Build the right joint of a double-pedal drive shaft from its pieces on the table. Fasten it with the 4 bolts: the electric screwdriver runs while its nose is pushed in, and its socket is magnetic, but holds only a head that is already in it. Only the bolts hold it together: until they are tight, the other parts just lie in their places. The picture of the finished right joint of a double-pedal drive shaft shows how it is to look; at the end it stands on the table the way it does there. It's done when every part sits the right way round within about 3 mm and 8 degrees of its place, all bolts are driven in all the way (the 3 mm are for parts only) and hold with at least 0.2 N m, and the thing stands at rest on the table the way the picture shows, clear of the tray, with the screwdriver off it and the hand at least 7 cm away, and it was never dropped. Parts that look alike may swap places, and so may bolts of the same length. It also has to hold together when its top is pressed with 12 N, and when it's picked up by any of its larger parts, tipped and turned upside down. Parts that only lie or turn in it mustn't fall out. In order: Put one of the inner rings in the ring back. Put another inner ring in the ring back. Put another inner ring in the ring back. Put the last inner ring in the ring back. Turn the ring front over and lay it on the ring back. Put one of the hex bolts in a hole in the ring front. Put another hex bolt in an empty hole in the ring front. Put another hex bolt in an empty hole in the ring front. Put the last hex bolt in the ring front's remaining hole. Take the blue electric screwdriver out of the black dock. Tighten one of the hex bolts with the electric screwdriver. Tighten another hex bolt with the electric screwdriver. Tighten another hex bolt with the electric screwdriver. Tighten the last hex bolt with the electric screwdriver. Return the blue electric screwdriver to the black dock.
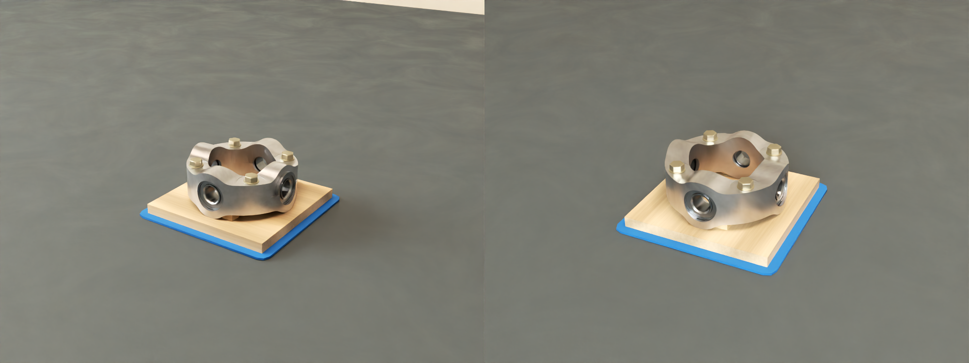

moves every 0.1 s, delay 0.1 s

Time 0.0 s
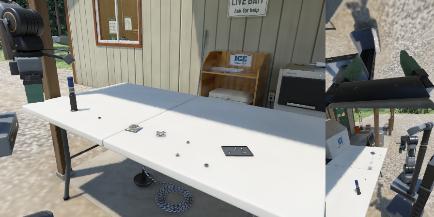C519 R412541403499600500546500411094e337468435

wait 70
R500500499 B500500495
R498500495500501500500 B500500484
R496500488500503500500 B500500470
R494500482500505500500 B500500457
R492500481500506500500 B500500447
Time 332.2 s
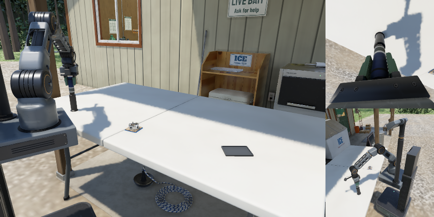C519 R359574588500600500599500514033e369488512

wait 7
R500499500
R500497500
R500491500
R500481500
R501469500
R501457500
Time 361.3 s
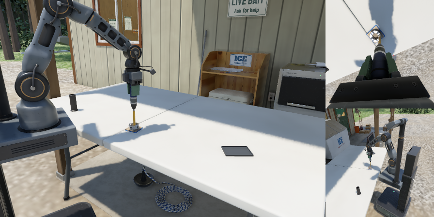C519 R467568510499600501555501416033e404473474

hold
R500503500
R500504500
hold
R500503500
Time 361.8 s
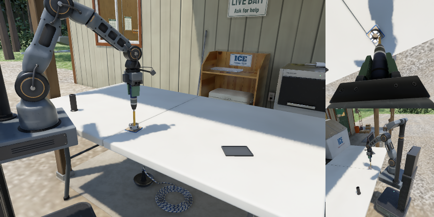C519 R467569510499600500555501416033e405473474

R500504500
hold
R500504500
R500504500
hold
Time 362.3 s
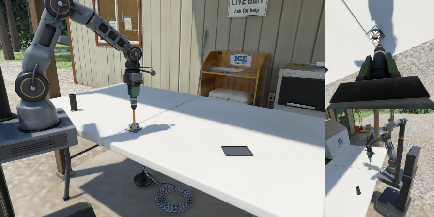C519 R467569510499600500555501416033e405474475

R500504500
hold
R500504500
R500505500
hold
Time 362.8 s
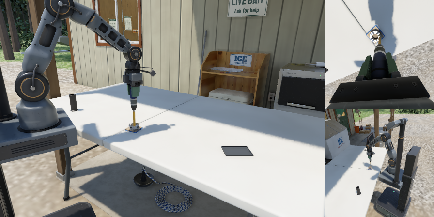C519 R467570510499600500555501416033e405474475

R500504500
hold
R500504500
hold
R500505500
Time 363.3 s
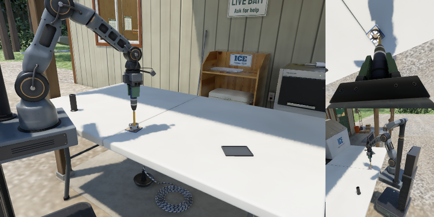C519 R467570510499600500555501416033e405474475

hold
R500504500
hold
R500504500
R500505500
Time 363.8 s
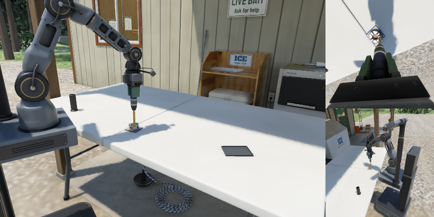C519 R467570510499600500555501416033e405474475

hold
hold
R500504500
hold
R500504500
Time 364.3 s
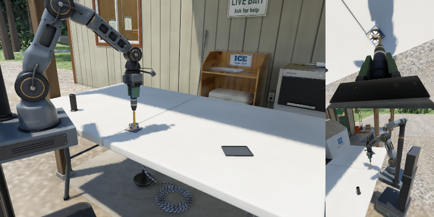C519 R467570510499600500555501416033e405474475

R500505500
hold
hold
hold
hold
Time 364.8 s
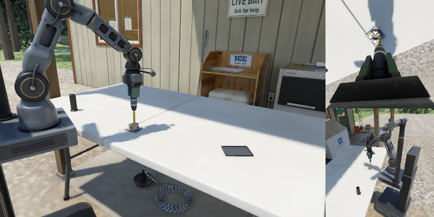C519 R467570510499600500555501416033e406474475

hold
hold
R500505500
hold
hold
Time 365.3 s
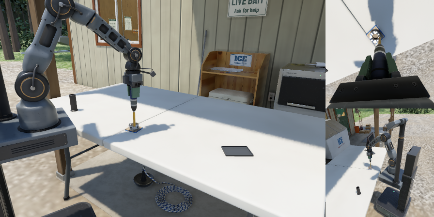C519 R467571510499600500555501416033e406474475

hold
hold
R500504500
hold
hold
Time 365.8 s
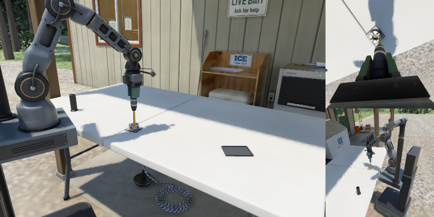C519 R467571510499600500555501416033e406474475

R500505500
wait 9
R500504500
R500502500
R499500501499500499500
R497498502498500498500
R492499507495500495500
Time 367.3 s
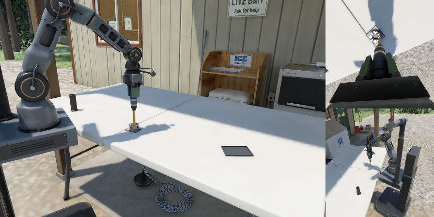C519 R466570510500600499555500416033e405473475

R487501512491500492500
R484503515489500489500
R484504515489500489500
R484506515490500489500
R484507516489500489500
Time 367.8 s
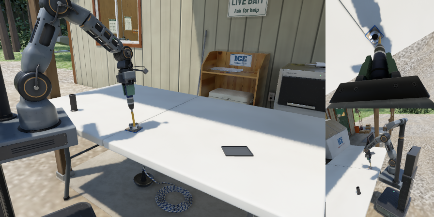C519 R459571517518597483553476418033e399473480

R487506513491500491500
R492503508495500494500
R496496502499500499500
R499488499503500503500
R503484495506500506500
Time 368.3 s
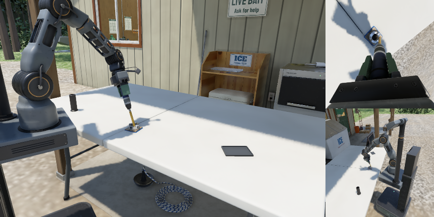C519 R455572521528592473549462422033e397473483

R506485491509500509500
R508488489510500511500
R509490488511500512500
R509493489511500511500
R509497490510500510500
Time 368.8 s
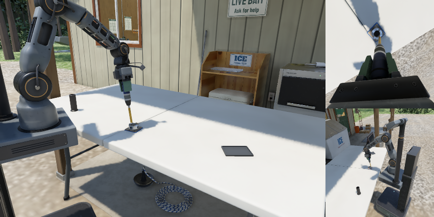C519 R457566517512599488554483417033e397471476

R506500492508500507500
R503503495505500505500
R501502497
hold
R500499500500500500500
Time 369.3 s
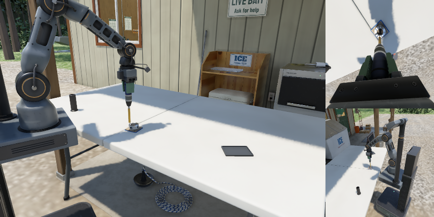C519 R460566513500600500555500416033e400472474

hold
hold
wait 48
R499500500
R499502500
R498503500
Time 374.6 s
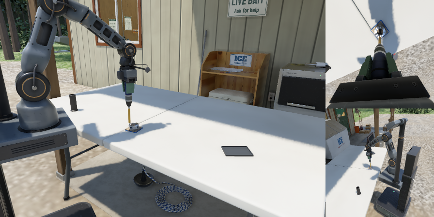C519 R460566514500600500555500416033e400472474

R499503499
R499503499
R500503500
R500504500
R500505500
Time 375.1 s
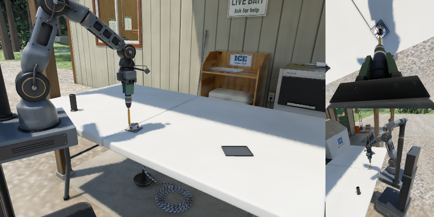C519 R460568513500600500555500416033e400472474

hold
hold
R500504500
hold
R499503500
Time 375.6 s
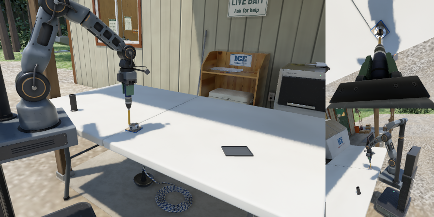C519 R460569513500600500555500416033e401472474

R499504500
hold
R500504500
R500504500
hold
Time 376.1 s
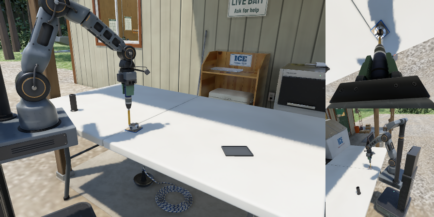C519 R460569514500600500555500416033e401472475

R500505499
hold
hold
R499504500
hold
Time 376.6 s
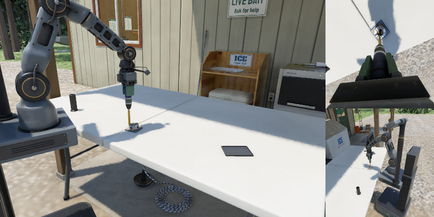C519 R460569513500600500555500416033e401472475

R499505500
hold
hold
hold
R500505500
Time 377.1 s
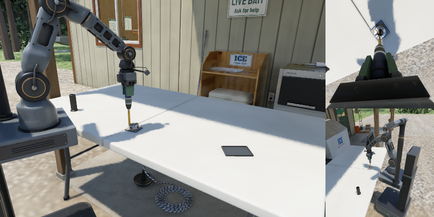C519 R460570514500600500555500416033e401472475

hold
hold
hold
hold
R500505499
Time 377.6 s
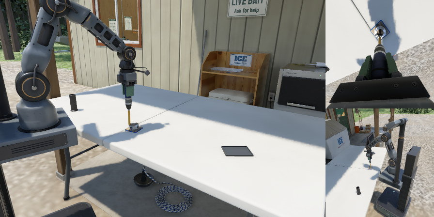C519 R460570514500600500555500416033e401472475

hold
hold
R499505500
hold
hold
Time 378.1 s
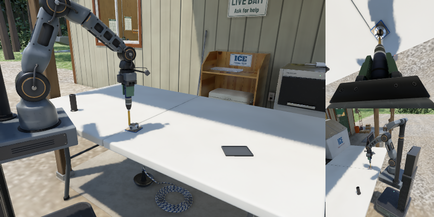C519 R460570513500600500555500416033e401472475

R500505500
hold
hold
hold
R499505499
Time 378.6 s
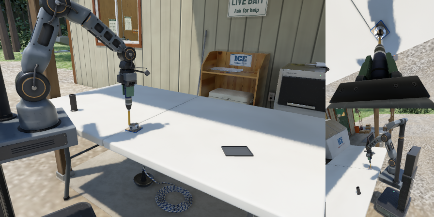C519 R460570514500600500555500416033e401472475

hold
R500505500
R500505500
hold
hold
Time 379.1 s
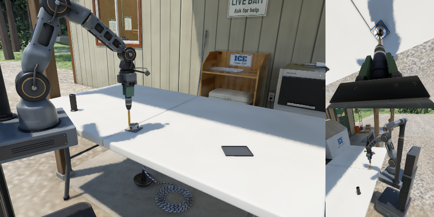C519 R460570514500600500555500416033e402472475

hold
hold
hold
hold
hold
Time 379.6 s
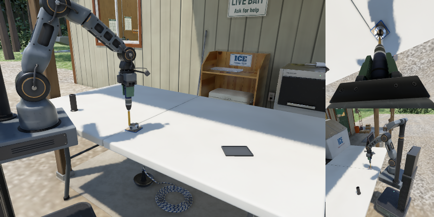C519 R460571513500600500555500416033e402472475

R499505500
hold
R500505500
hold
hold
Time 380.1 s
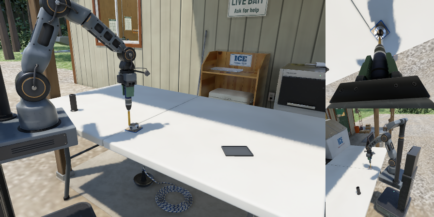C519 R460571514500600500555500416033e402472475

hold
hold
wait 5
R500503499
R501501500500500502500
R503499501499500503500
